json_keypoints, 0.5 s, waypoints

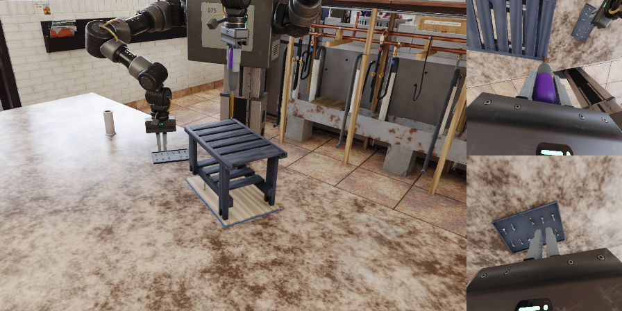R 412 -151 44, 0 0 -100, 55 -83 0, 9. L 405 129 383, 0 -1 -100, -71 -71 0, 32. Base. Camera 1478 518 624, -85 -30 -44, -35 94 3
{"right": {"points": [412.5, -151.1, 163.7, 404.5, -138.8, 43.8, 420.3, -162.6, 43.7]}, "left": {"points": [405.0, 129.7, 502.5, 386.8, 110.1, 382.6, 424.0, 147.1, 382.4]}, "base": [0.0, 0.0, 0.000]}

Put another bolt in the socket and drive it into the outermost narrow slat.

{"right": {"points": [412.0, -151.0, 163.9, 403.9, -138.4, 44.0, 420.1, -162.8, 43.9]}, "left": {"points": [403.8, 129.0, 500.3, 397.4, 121.1, 380.3, 411.5, 135.3, 380.2]}, "base": [-0.1, 0.0, 0.001]}
